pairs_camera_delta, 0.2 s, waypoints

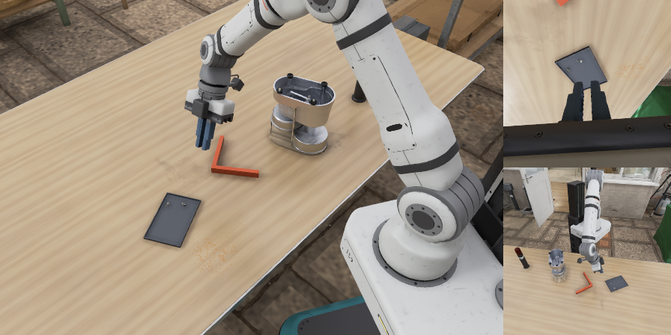R -118 -58 1074, -20 89 40, 81 38 -44, 9. Base. Camera 1679, 1 -67 -74

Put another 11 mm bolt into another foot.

position x=-39 y=+36 z=+4 rotation rx=-8.2 ry=-3.3 rz=+4.3 grip=+1 | base forward=+0 left=+0 turn_left=+0.1
